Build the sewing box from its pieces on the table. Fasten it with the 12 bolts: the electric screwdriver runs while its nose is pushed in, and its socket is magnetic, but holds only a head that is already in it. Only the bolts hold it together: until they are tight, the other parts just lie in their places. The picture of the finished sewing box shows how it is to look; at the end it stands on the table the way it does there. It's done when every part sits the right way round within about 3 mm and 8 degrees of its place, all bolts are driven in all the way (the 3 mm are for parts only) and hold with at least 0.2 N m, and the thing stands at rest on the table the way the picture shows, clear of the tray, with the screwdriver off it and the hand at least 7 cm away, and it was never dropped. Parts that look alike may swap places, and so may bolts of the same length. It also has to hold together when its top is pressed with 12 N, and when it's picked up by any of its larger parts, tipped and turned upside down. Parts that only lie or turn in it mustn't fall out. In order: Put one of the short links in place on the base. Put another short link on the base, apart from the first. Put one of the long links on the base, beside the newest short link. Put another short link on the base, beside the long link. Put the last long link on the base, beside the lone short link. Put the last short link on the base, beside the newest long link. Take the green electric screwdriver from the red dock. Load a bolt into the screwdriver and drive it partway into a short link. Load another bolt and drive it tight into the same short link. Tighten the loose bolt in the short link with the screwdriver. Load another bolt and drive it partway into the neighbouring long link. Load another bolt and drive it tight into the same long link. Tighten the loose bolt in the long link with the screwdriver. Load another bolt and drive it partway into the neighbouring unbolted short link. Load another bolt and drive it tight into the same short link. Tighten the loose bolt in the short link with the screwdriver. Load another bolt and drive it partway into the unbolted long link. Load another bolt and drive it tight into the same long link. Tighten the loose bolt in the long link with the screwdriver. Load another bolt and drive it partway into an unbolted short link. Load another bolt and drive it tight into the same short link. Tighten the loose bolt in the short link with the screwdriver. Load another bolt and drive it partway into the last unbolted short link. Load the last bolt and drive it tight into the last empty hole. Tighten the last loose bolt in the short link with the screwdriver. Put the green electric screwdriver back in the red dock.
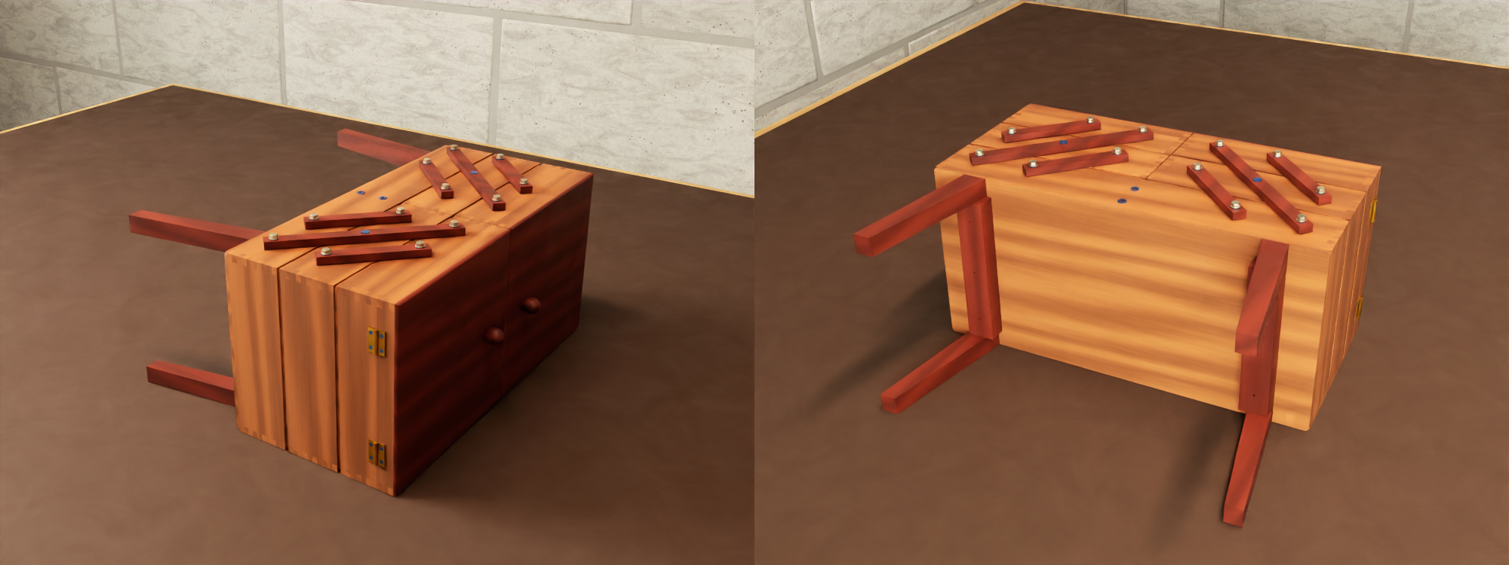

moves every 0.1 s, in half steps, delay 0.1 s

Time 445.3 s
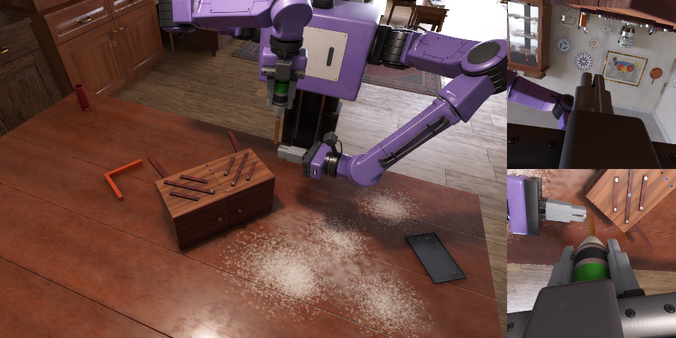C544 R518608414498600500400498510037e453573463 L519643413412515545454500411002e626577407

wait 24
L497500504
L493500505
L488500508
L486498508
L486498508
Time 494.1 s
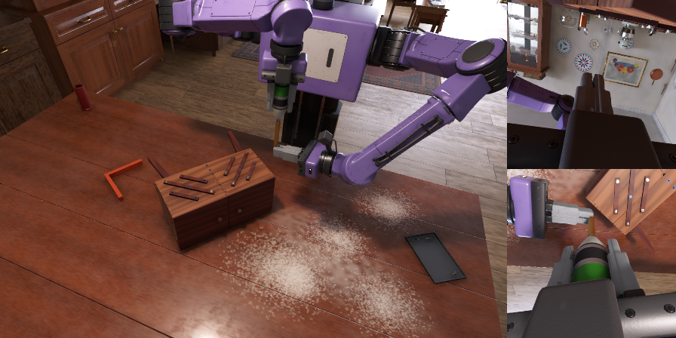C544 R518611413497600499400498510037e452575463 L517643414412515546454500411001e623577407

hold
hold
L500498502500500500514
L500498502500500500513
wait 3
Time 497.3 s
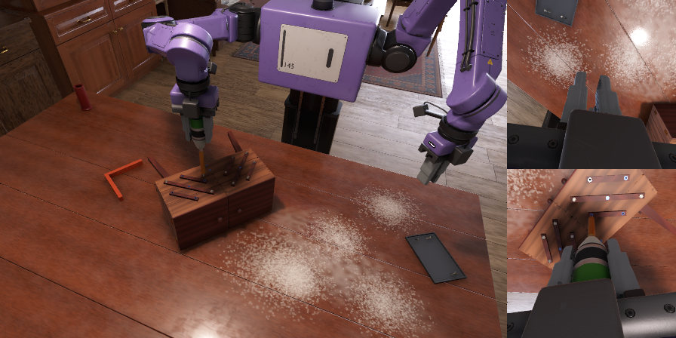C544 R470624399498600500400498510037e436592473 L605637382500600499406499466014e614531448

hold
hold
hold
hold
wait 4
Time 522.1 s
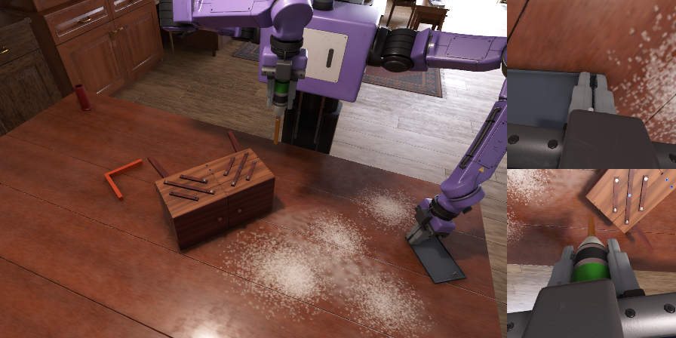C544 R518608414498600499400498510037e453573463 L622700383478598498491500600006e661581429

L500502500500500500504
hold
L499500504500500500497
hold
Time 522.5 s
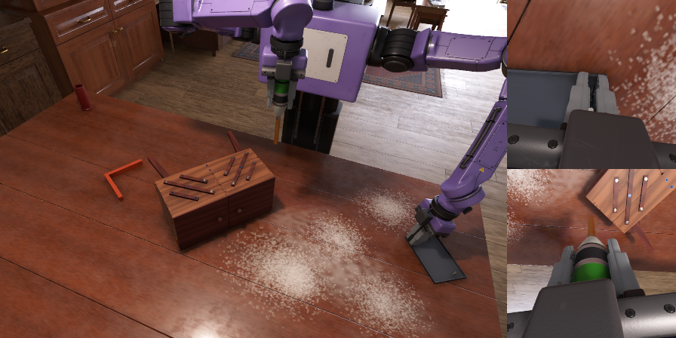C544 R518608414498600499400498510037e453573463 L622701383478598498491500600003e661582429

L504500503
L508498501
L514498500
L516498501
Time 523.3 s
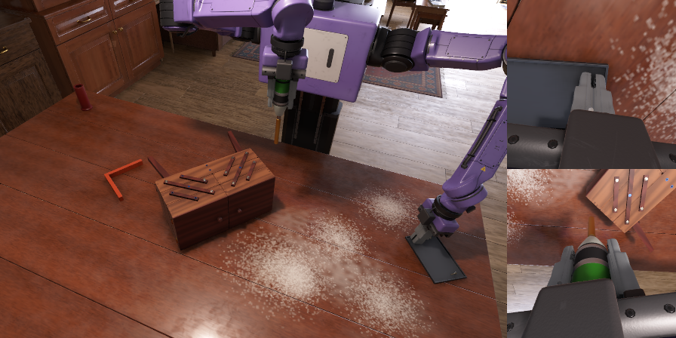C544 R518608414497600499400497510037e453573463 L626701383485599499491500600004e658578427

L500504502503500474500
L500502502
hold
hold
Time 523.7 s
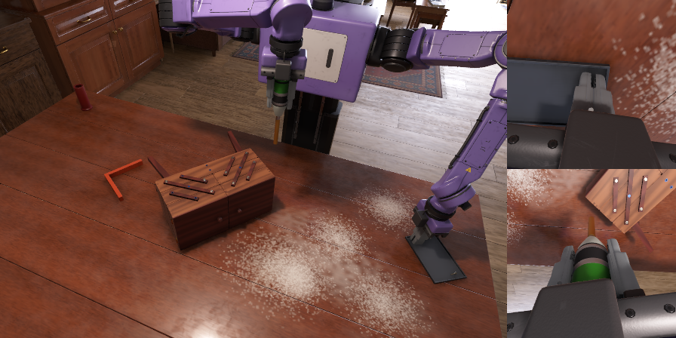C544 R518608414498600499400498510037e453573463 L626701383497600500491500600004e649574420

hold
L500500500500500500495
L500500500
hold
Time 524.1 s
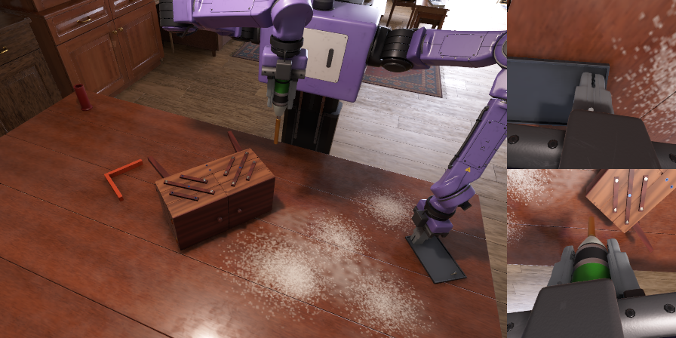C544 R518608414498600499400498510037e453573463 L626701383497600500491500600002e649574420

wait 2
L500496500
L500492500
L500484500
L500478502
L500474502
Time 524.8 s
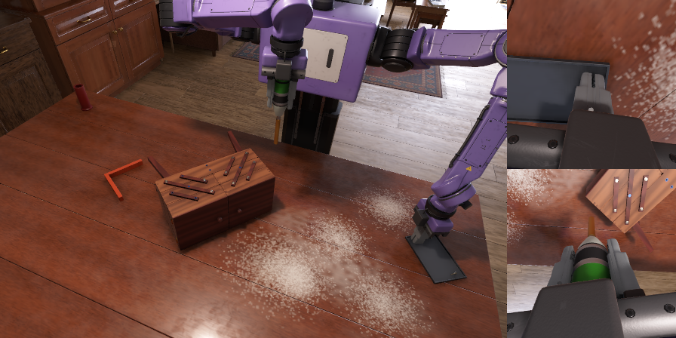C544 R518608414498600499400498510037e453573463 L626699383497600500491500600002e650573421

L500472502
L500474502
L500476500
L500482500
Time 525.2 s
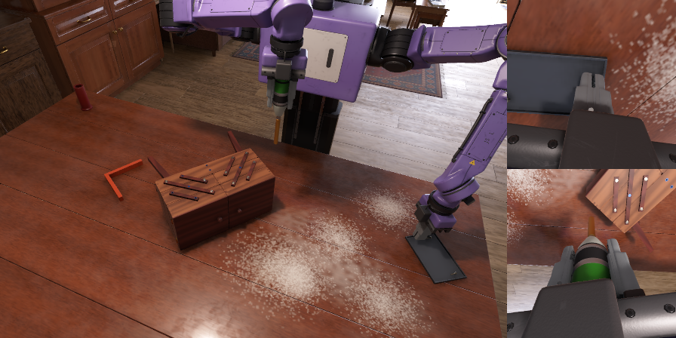C544 R518608414498600499400498510037e453573463 L626695384497600500491500600002e650570423

L502486500
Le509500508
hold
hold
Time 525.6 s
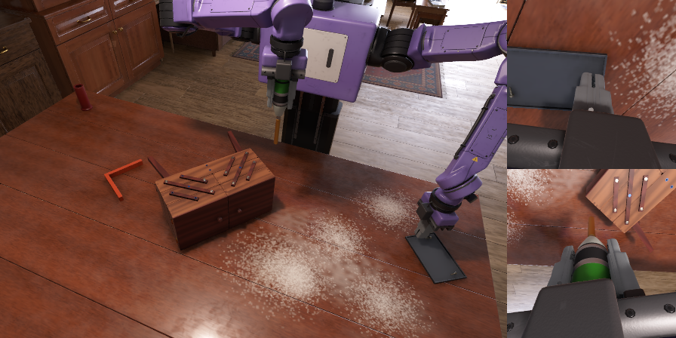C544 R518608414498600499400498510037e453573463 L626693384497600500491500600002e651569424

hold
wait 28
L498496502500498502500
L487486504503490505500
L474476508507480509500
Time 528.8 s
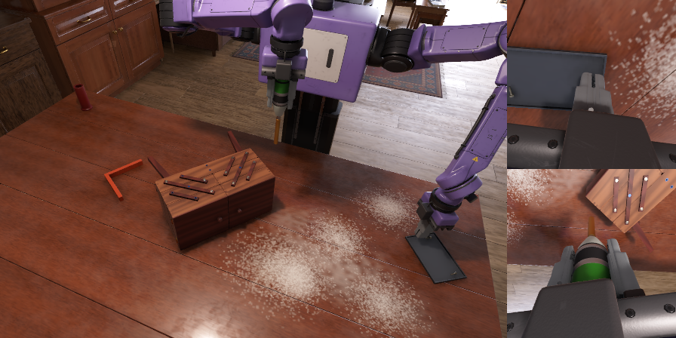C544 R518608414498600499400498510037e453573463 L626693384496600500490500600002e652569425

L457466513511466516500
L442460518517456521500
L429456522522446524500
L421454525528440525500
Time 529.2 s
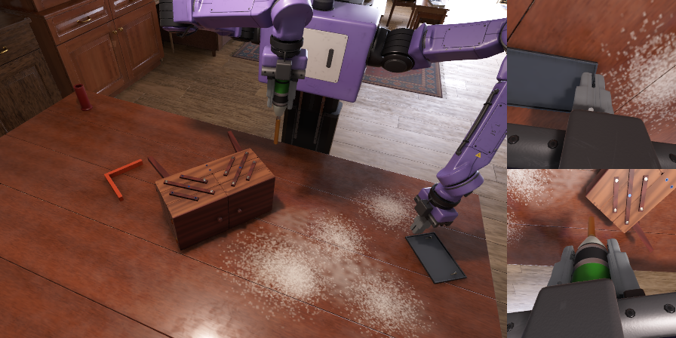C544 R518608414498600499400498510037e453573463 L620689385489599503476494597002e652568427

L417452524532436526500
L414452526536434527500
L412452525538436525500e508506503
L410454525541436523500
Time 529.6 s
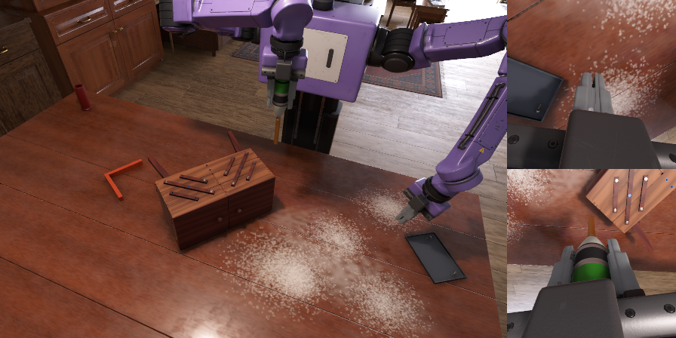C544 R518608414498600499400498510037e453573463 L605680389471595513444472578002e653567428

L409454521545438520500
L410454517548440518500
L408452514550442517500
L408452516552442517500
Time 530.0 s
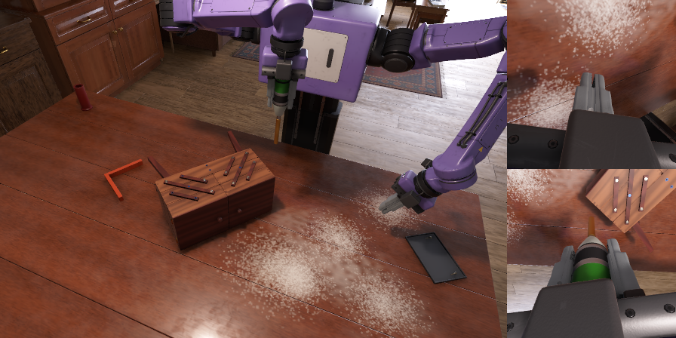C544 R518608414497600499400498510037e453573463 L592674392457588521428452551002e652567427

L407452518554444516500
L407454522558446514500
L406456524561450513500
L408456529563452511500
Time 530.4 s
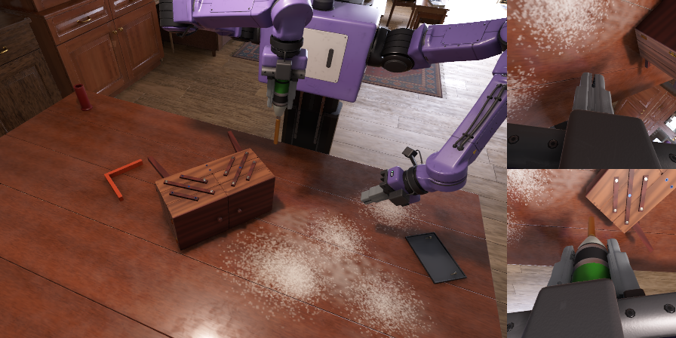C544 R518608414497600499400498510037e453573463 L575665395440574530423436506002e649568423

L409456533563454509500
L410456537566456507500e487518481
L412456539568460508500
L412456541570462506500
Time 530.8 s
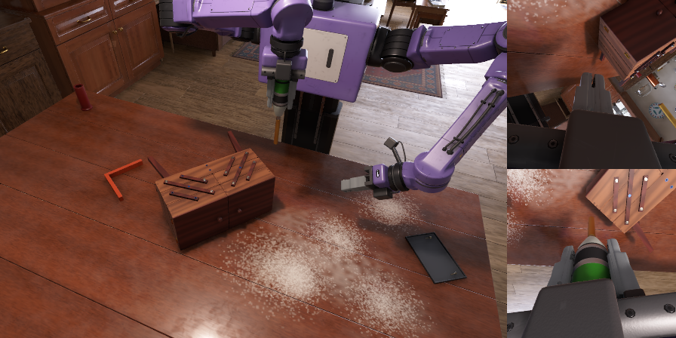C544 R518608414498600499400498510037e453573463 L560657399428559536431437464002e646570420

L412456537572466507500
L408456537572468505500
L404458536574472505500
L400460535575476503500
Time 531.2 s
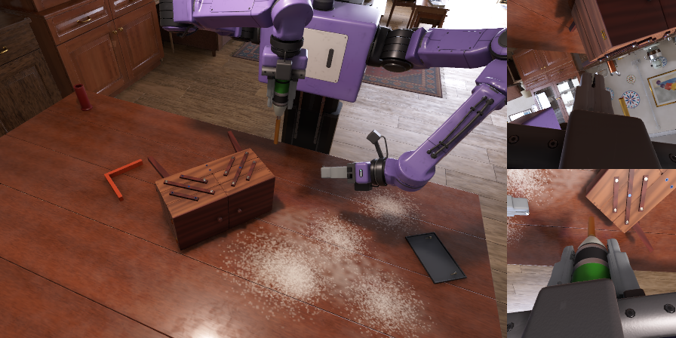C544 R518608414497600499400498510037e453573463 L547651404420543541441453435002e643572417

L400464535571480502500
L405468534567484502500
L413476532555488501500
L424484529542492501500
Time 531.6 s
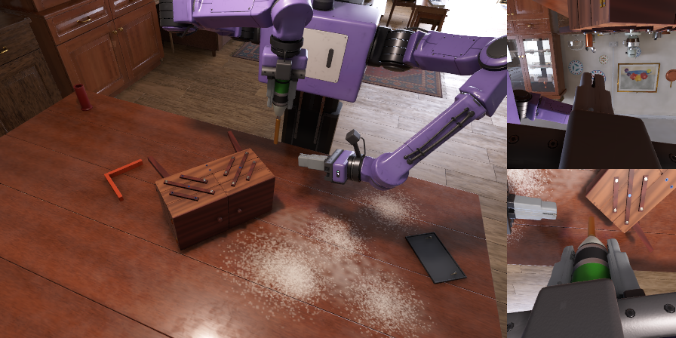C544 R518608414497600499400498510037e453573463 L530644409414523545451485414002e634578410

L441492524528494501500
L458498519516496501500
L478502512
hold
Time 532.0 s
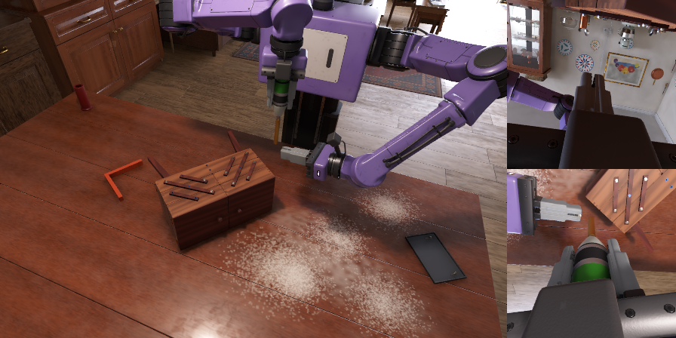C544 R518608414498600499400498510037e453573463 L520643412412515545454499411002e629581408

hold
L500500502
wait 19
L498500502
L493500503
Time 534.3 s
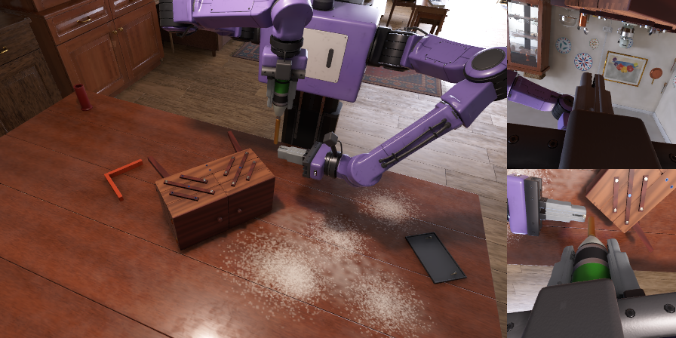C544 R518608414498600499400498510037e453573463 L520643413412515545454499411002e629581407

L489500504
L487500506
L486500508
L488500508
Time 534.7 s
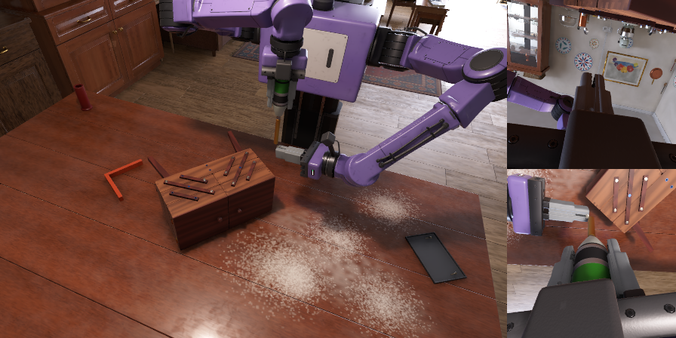C544 R518608414498600499400498510037e453573463 L518643413412515545454499411002e628582407

hold
L495498503
hold
hold
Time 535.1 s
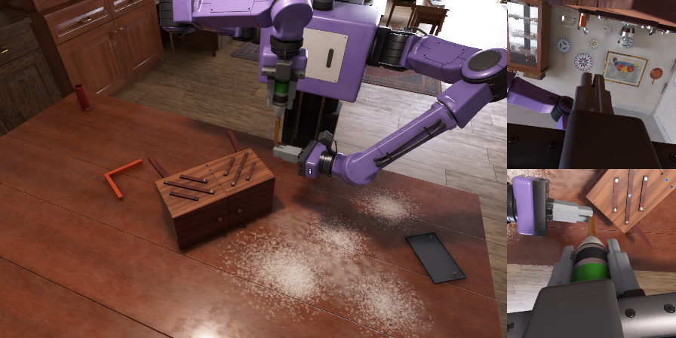C544 R518608414498600499400498510037e453573463 L517643414412515545454499411002e627582407

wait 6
R500500502
R500504500
R500510500
R500512500
R500512500e497514495
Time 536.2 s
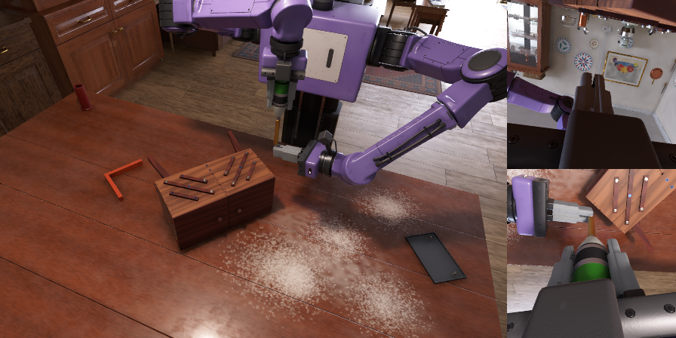C544 R518609414498600499400498510037e453574463 L516643414412515545454499411002e627582407

R500512502
R500510502
R498512502
R498508500
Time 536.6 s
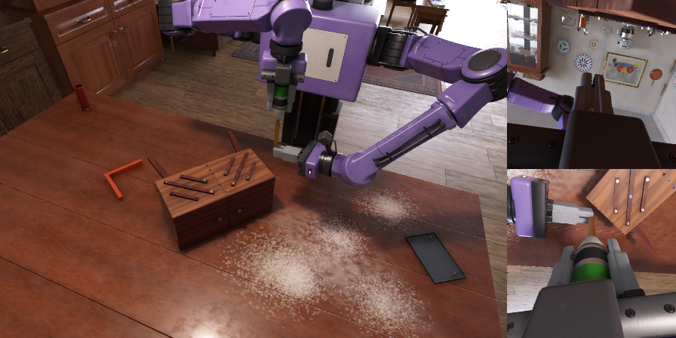C544 R518611414498600499400498510037e452576463 L517644414412516545454499411002e627581407

hold
R500506498
R502504498
R504504501
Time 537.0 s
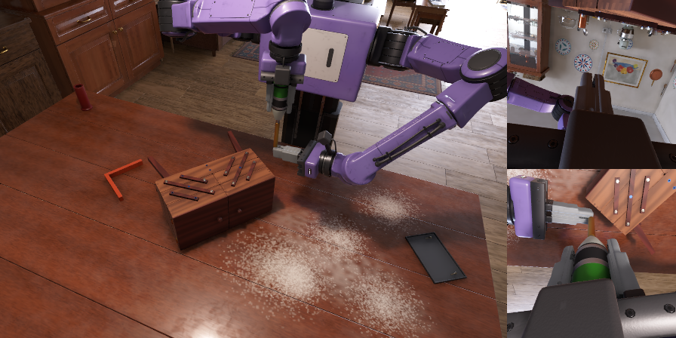C544 R518611413498600499400498510037e452576463 L516643414412516545454499411001e627581407

R504502503
R501504504
R497504504
hold
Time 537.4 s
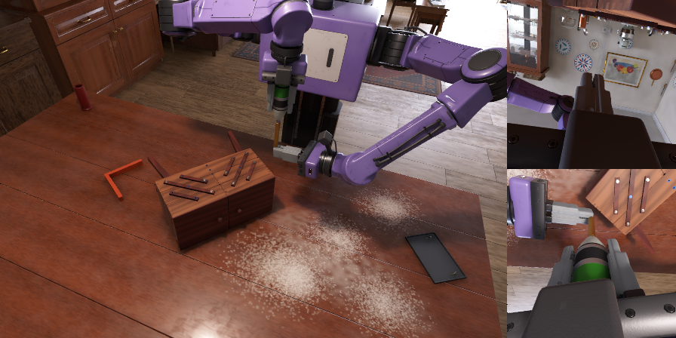C544 R518611414497600499400497510037e452576463 L517643414412515545454499411001e627581407

hold
hold
R502506500
R502504500
